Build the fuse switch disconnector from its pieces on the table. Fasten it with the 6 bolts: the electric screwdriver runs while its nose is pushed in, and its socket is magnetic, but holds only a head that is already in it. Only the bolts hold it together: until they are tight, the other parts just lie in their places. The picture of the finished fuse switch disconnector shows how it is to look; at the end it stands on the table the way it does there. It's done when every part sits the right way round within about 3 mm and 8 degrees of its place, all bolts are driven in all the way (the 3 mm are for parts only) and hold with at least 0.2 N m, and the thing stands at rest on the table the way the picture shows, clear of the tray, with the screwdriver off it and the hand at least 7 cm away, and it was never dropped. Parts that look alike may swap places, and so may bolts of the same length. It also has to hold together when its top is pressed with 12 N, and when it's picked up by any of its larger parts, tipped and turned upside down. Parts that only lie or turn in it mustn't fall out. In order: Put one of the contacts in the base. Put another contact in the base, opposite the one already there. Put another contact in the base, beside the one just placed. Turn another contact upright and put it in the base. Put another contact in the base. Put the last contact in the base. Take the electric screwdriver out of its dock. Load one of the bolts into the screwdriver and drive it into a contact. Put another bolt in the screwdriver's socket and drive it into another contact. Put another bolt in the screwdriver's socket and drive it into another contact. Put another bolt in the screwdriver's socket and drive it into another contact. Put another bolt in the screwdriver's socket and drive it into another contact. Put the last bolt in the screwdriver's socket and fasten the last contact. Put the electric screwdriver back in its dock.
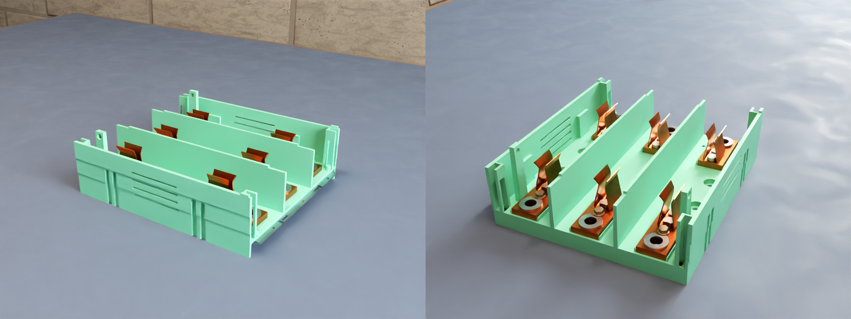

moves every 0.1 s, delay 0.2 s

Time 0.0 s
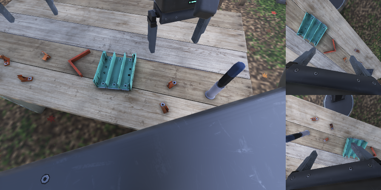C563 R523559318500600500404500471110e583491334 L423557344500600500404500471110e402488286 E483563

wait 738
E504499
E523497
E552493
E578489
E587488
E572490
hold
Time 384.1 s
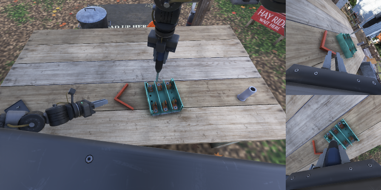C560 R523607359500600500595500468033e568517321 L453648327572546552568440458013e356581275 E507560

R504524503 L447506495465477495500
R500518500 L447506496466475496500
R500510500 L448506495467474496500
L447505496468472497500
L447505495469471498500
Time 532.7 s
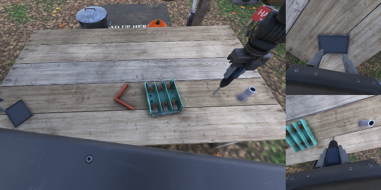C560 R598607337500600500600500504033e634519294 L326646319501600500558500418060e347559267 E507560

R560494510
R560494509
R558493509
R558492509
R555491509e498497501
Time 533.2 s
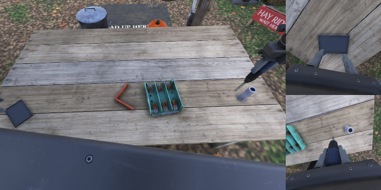C560 R627604342500600499600500504033e642520285 L326647319500600500558500418060e347560267 E507560

R547493508
R537497507
R524502504
R513505502
R506505500
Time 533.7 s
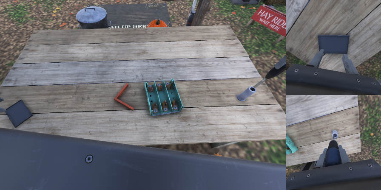C560 R649602345500600500600500504033e641520286 L326646319500600500558500418060e347559267 E507560

hold
hold
R499499500
hold
hold
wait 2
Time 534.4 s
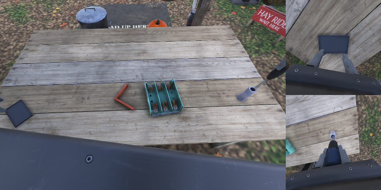C560 R652604346501600500600499504033e641522287 L326646319500600500558500418060e347559267 E507560

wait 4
R498502500
R496507500
R495518500
R497526500
R499534499
R500535498
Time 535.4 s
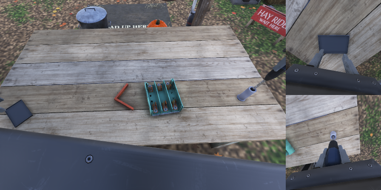C560 R652606346501600500600499504033e641523287 L326646319500600500558500418060e347559267 E507560

R499532498
R499525499
R498517500
R498511500
R499504500
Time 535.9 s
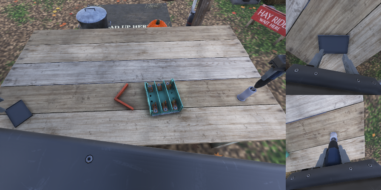C560 R651624345501600500600499503033e642532288 L326646319500600500558500418060e347559267 E507560

hold
hold
hold
hold
hold
hold
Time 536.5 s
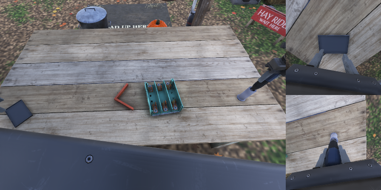C560 R651627346501600500600499504033e643534289 L326646319500600500558500418060e347559267 E507560

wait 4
R501501501
R502503502
R502507501
R501508500
R500508499
R500506500
hold
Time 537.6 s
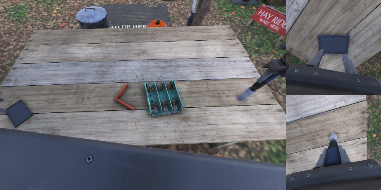C560 R651630346501600500600500504033e642536290 L326646319500600500558500418060e347559267 E507560

R500500501
hold
hold
hold
Re504510497
R500501501501500500525
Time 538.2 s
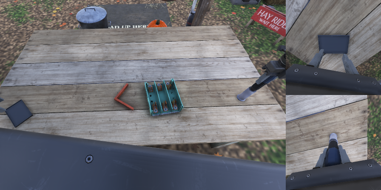C560 R652631346501600499600499504033e642537291 L326647319500600500558500418060e348560267 E507560

hold
hold
hold
hold
hold
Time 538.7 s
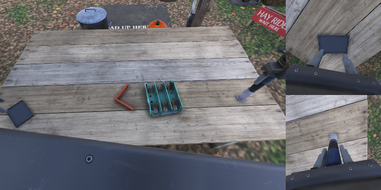C560 R652633347501600500600499504041e642541290 L326648319501600500558500418060e348561267 E507560

R500497499
R500491499
R499481500
R499468500
R499459500
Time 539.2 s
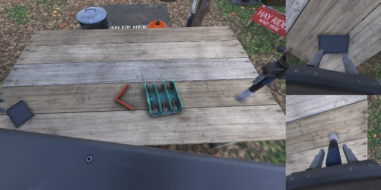C560 R651632346501600500600499504058e643541289 L326648319500600500558500418060e348561267 E507560

R500459499
R500466499
R500478499
R500488499e497489501
hold
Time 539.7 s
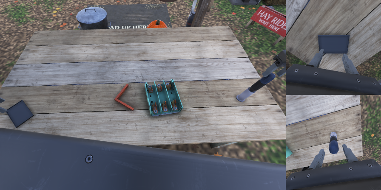C560 R651617346501600501600499504058e644532287 L326648319500600500558500418060e348561267 E507560

R501498500
hold
hold
hold
hold
